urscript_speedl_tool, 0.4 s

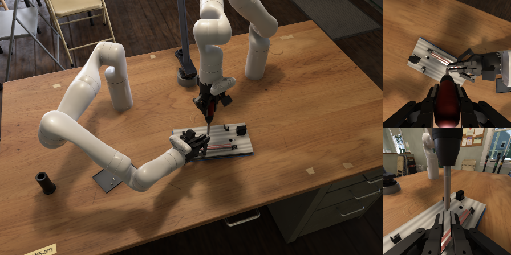R 44 1017 774, 64 27 72, 74 0 -67, 11. L 63 857 793, 2 100 -1, -80 1 -60, 32. Camera 1109, 0 77 63, 100 0 0

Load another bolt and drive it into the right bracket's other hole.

speedl(in_tool([-0.025, 0.000, -0.085, 0.00, -0.04, 0.14]), a=5) # right
rq_move(222) # right
speedl(in_tool([-0.014, -0.080, -0.017, 0.00, 0.00, -0.13]), a=5) # left
rq_move(255) # left
